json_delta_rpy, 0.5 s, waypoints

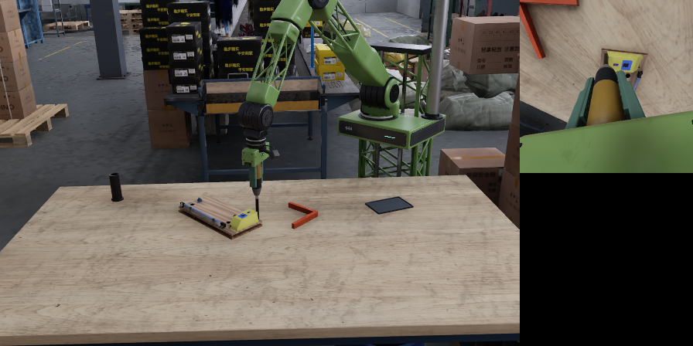R 873 46 158, 1 -3 -100, 95 30 0, 34. Base. Camera 2025 1218 845, -66 -66 -37, -70 72 -3

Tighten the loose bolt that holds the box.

{"arm": {"position": {"x": 0.7, "y": 0.1, "z": -5.2}, "grip": 0.23}, "base": {"forward": -0.1, "left": 0.1, "turn_left": 0.0}}
